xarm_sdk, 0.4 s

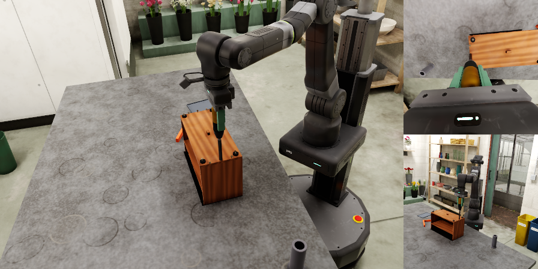R 586 -74 323, 1 1 -100, -52 -85 -1, 32. Base. Camera 1167 478 867, -55 -60 -59, -69 72 -8
arm.set_servo_cartesian([586.4, -74.2, 322.7, -179.5, -0.3, -31.3])
arm.set_gripper_position(251)
base.move(0.0, 0.0, 0.0)

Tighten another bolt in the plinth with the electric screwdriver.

arm.set_servo_cartesian([585.4, -74.0, 317.8, -179.6, -0.7, -31.4])
arm.set_gripper_position(0)
base.move(-0.1, 0.0, 0.0)
